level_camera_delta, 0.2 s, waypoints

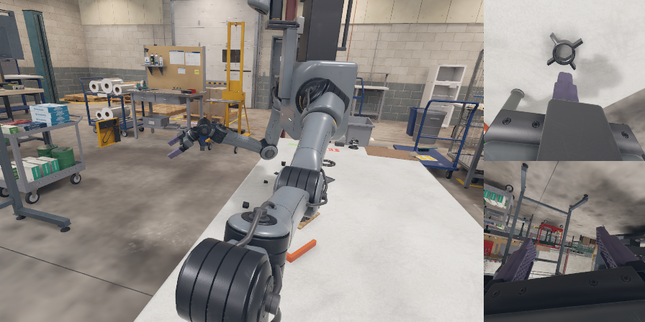R -341 411 1269, -82 58 3, 21 35 -91, 94. L -8 391 182, 0 100 1, -93 0 -36, 0. Base. Camera 549, 1 34 94, 100 -4 0

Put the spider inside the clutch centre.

R500501500 L499523498500500500501
